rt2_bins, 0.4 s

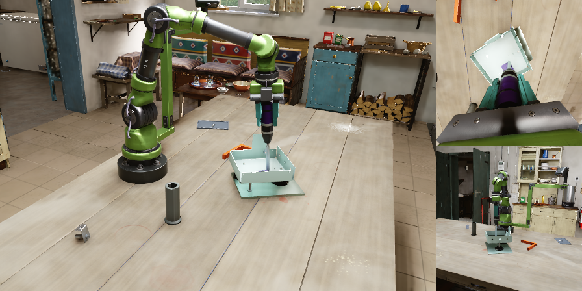R 403 90 995, 10 5 -99, 96 27 11, 37. Camera 668 -895 1361, -36 84 -41, 91 41 4

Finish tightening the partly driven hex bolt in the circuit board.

0 138 133 127 116 143 127 254
